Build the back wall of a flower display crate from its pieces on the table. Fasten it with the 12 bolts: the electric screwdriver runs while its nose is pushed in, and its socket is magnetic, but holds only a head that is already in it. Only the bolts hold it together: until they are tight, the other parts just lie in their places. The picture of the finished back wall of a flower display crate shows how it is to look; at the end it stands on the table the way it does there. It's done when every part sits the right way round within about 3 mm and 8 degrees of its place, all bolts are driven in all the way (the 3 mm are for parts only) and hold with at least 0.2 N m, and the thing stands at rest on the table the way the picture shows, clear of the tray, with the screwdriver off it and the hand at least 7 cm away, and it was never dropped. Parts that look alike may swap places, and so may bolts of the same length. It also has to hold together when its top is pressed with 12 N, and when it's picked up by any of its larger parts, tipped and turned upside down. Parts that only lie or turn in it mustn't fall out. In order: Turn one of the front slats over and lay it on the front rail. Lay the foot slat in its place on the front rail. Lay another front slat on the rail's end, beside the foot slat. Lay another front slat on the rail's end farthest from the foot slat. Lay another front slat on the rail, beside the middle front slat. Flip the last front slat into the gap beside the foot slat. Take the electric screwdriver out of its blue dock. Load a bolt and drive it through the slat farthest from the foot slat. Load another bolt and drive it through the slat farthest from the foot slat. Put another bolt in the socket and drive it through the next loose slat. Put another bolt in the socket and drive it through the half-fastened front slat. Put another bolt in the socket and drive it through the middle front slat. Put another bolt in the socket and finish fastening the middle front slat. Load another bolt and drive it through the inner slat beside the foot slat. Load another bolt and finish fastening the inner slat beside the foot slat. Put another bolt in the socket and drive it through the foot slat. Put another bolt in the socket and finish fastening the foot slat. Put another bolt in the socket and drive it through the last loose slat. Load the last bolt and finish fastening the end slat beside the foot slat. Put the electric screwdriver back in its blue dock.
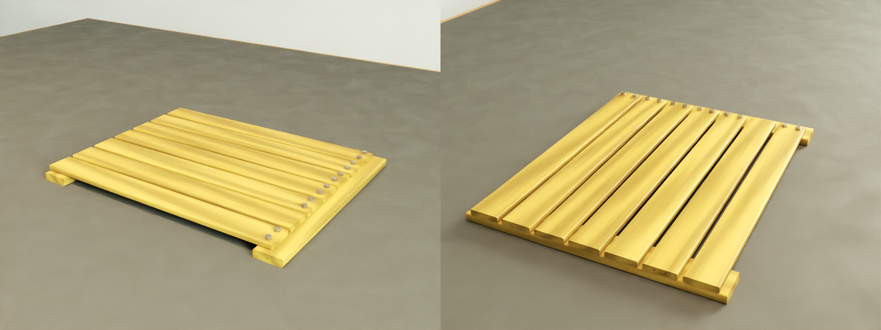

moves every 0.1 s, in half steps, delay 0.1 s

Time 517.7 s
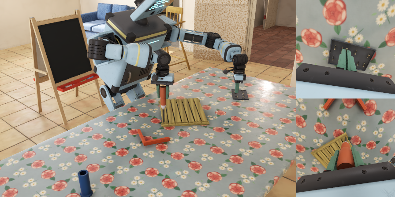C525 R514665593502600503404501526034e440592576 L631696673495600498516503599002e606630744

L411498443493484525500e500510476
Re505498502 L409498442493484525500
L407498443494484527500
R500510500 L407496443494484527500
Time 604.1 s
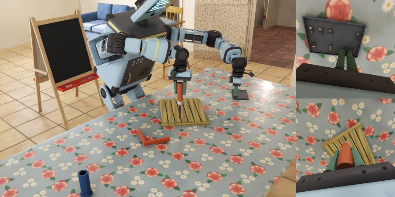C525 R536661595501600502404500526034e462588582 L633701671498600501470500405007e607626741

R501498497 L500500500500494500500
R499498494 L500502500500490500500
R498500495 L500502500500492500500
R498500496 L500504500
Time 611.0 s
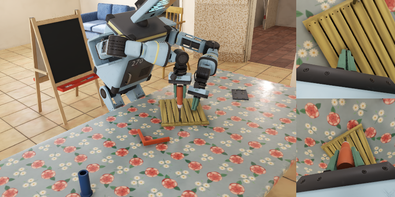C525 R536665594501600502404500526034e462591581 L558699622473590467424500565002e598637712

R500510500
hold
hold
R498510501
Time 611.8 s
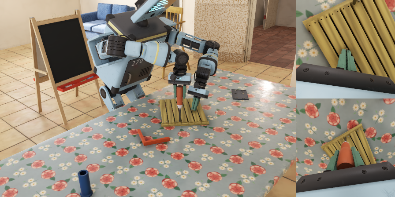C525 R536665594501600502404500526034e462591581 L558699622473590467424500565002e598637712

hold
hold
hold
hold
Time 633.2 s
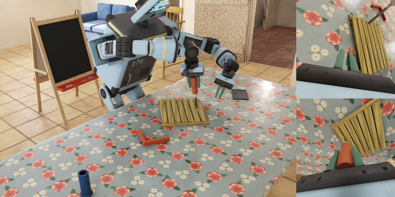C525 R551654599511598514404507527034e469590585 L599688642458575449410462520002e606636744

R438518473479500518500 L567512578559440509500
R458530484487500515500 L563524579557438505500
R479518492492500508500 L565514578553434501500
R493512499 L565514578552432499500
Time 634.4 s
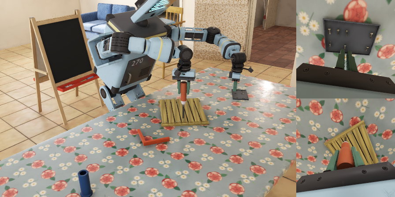C525 R541660595501600503404500527034e466588584 L635699682498600501470500405007e608623752

L500512500
hold
hold
L500500500
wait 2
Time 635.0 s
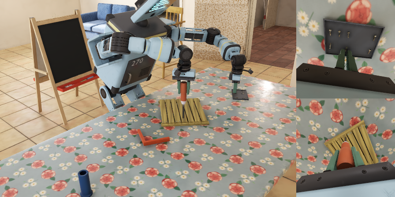C525 R541660595501600503404500527034e466588584 L635701682499600501470500405007e608624751

hold
hold
hold
hold
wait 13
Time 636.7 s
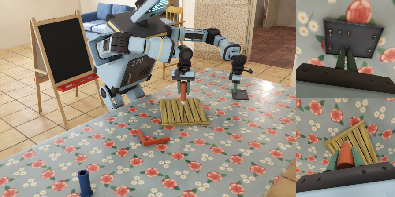C525 R541660595501600503404500527034e466588584 L635701682499600501470500405007e608624751

hold
hold
hold
hold
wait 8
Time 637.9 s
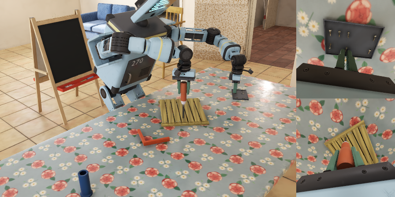C525 R541660595501600503404500527034e466588584 L635701682499600501470500405007e608624751

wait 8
R499498498 L500500500500496500500
R499500492 L500502500500490500500
R498500490 L500504500500490500500
R499500494 L500504500
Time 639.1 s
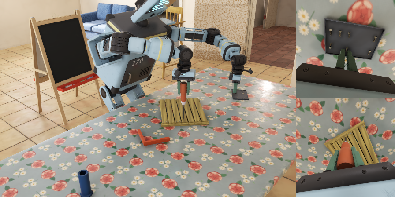C525 R541661594501600503404500527034e466588584 L635701682499600501475500403007e608624751

R501500497 L500506500
R500502500 L500508500
R500504500 L500508500
R500504500 L500506500
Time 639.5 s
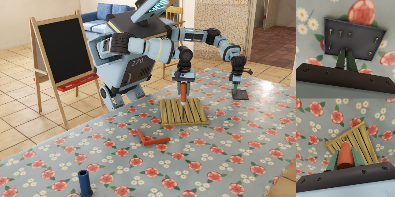C525 R541661593501600503404500527034e466589584 L635703682499600501475500403007e608625751

R500504500
R500506500 L500500500500500500497
R500504500 L500500500
R500504500 L500500500500500500503
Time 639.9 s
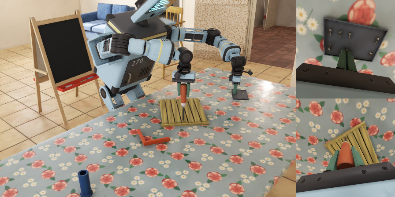C525 R541663593501600503404500527034e466589583 L635703682499600501475500403002e608625751

R498504501
hold
R500500500498500501500
hold
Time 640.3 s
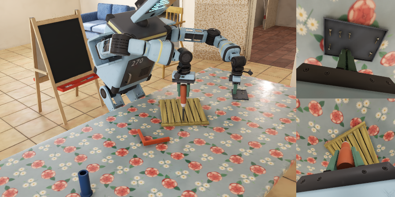C525 R541663594501600503404500527034e466590583 L635703682499600501475500403003e608625751

hold
hold
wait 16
L500500500500500500497
R500504500
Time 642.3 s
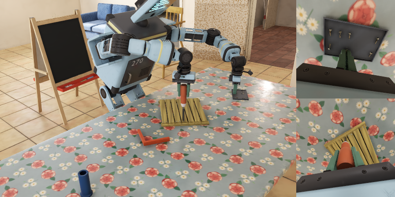C525 R541663594501600503404500527034e467590583 L635703682499600501475500403002e608625751

R500508500
R500512500 L500500500500500500509
R499512498
R499510498
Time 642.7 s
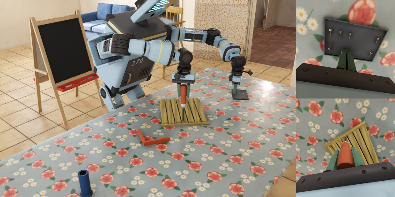C525 R541664594501600503404500527034e467590583 L635703682499600501475500403002e608625751

L500498500
L501492497
L498484496
R499510498 L493474494500504500500
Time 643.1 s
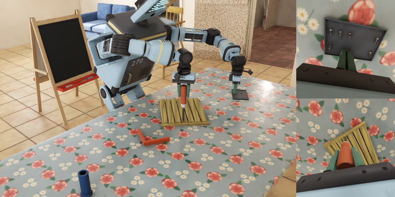C525 R541664594501600503404500527034e467590583 L635702682499600501475500403002e608624751

L484470489498512501500
L467474475495526502500
L448480462491540504500
L431488447489554505500
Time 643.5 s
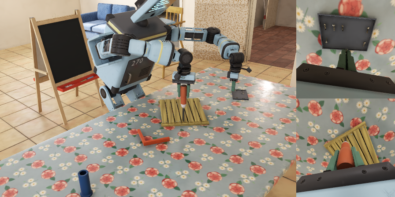C525 R541664594501600503404500527034e467590583 L627696677497600497458496409002e608623751

L419496440487564506500e501498478
R499510498 L413500436485568505500
L413498436482566504500
L411500437481566502500
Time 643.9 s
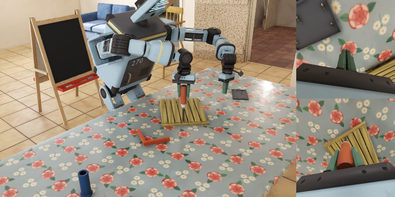C525 R541664594501600503404500527034e467590583 L611695666492599490424487436002e608623747

L412500438480566500500
L412500438480566500500
R500510500 L412498438478566499500e497508458
L412500438476566495500
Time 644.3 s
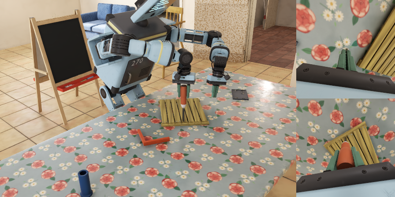C525 R541665594501600503404500527034e467590583 L589695651483597480402481490002e607626737

L411498437475564493500
L410498435475562493500
R499510498 L414500438475562493500
L422502442474556492500e485510450
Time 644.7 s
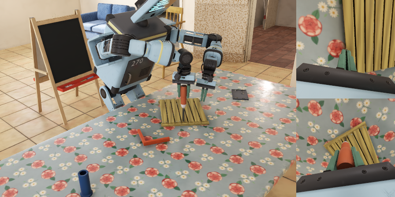C525 R541665594501600503404500527034e467590583 L569695638477593472409489540002e605630725

L435504452477548493500
L452510466484534494500
L471516480490520498500
L489518490495510498500
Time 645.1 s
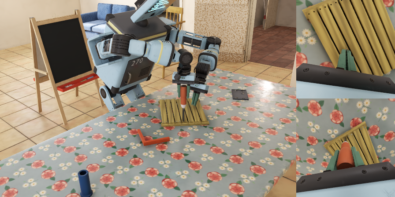C525 R541665594501600503404500527034e467590583 L558697630473591467423500563002e602632718

R499510498 L497518497
L500514500
L502510499
hold
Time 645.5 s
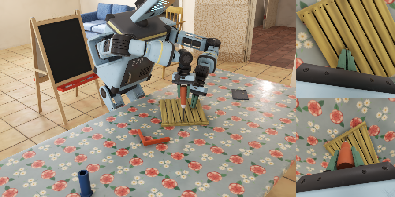C525 R541665594501600503404500527034e467590583 L558699630473590467424501565002e601634717

hold
hold
R499510498
hold
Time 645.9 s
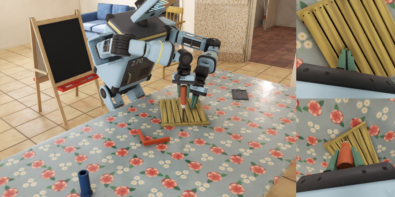C525 R541665594501600503404500527034e467590583 L558699630473590467424501565002e601634717

hold
R499510498
hold
R502510499
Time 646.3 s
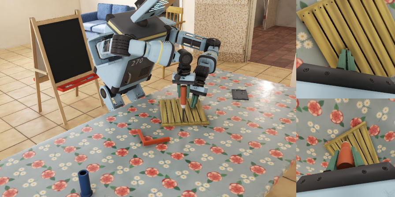C525 R541665594501600503404500527034e467590583 L558699630473590467424501565002e601634717

hold
hold
R499510498
hold
